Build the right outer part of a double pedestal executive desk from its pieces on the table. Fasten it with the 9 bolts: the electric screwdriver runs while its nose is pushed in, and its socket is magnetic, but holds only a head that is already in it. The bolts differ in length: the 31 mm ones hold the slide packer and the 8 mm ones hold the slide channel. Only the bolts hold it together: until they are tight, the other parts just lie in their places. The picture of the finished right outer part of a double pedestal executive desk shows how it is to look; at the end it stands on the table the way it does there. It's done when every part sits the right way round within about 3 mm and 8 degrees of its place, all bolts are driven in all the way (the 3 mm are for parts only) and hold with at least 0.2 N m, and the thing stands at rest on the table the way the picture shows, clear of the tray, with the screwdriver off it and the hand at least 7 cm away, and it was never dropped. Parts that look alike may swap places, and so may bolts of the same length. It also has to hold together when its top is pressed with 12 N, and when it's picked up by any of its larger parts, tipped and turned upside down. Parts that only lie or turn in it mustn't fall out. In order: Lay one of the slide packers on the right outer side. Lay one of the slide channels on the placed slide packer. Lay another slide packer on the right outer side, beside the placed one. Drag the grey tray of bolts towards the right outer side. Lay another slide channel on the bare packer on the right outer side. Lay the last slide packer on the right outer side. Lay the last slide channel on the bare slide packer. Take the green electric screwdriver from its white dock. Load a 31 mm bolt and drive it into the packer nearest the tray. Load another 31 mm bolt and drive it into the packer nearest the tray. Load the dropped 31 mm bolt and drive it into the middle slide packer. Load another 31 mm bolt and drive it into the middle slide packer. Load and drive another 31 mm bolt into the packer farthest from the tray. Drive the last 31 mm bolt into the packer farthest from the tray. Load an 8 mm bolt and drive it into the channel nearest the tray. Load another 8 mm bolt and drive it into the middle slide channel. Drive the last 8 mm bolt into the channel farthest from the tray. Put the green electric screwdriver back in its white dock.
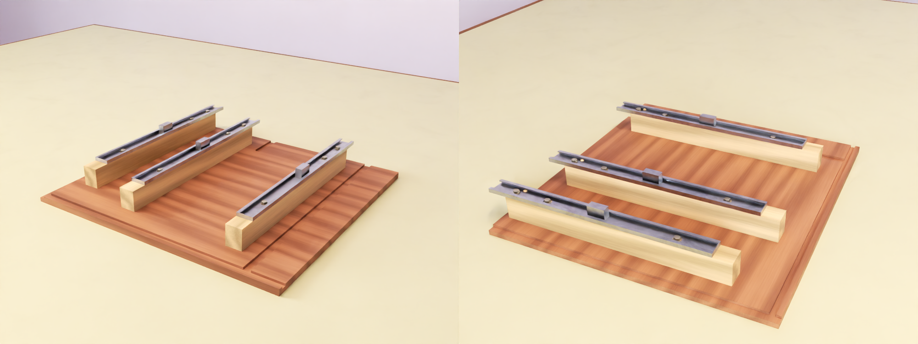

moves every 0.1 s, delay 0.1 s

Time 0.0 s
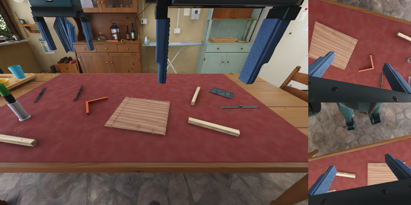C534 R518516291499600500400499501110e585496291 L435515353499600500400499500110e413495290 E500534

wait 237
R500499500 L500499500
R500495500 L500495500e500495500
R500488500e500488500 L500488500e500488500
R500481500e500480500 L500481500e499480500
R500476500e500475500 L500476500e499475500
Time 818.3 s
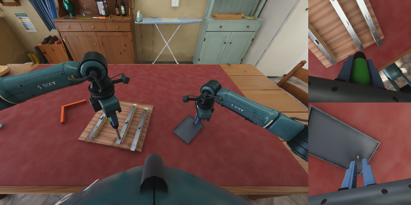C545 R556627344500600501509499600014e605571287 L462590320499600496560498420030e392547296 E500545

hold
hold
hold
hold
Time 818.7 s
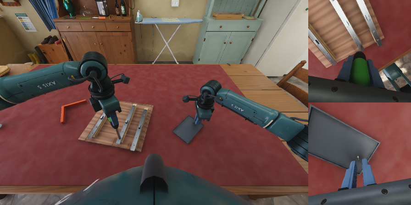C545 R556627344500600501508499600014e605571287 L462590320499600496560498420030e392547296 E500545

hold
hold
hold
hold
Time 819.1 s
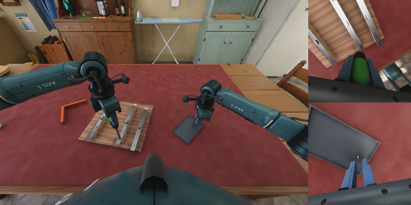C545 R556627345500600501508499600014e605571287 L462590320499600496560498420030e392547296 E500545

hold
hold
hold
hold
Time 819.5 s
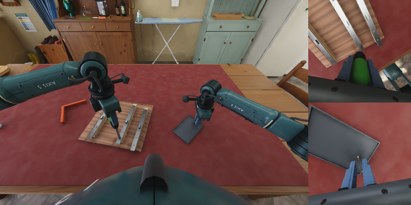C545 R556627345500600501508499600014e605571287 L462590320499600496560498420030e392547296 E500545

hold
hold
hold
hold
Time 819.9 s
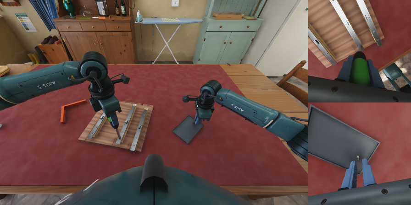C545 R556627344500600501508499600014e605571287 L462590320499600496560498420030e392547296 E500545

hold
hold
hold
hold
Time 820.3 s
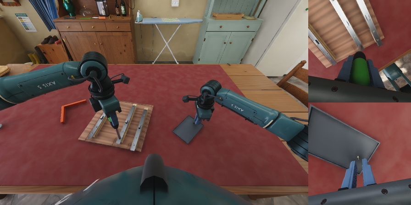C545 R556627344500600501508499600014e605571287 L462590320499600496560498420030e392547296 E500545

hold
hold
hold
hold
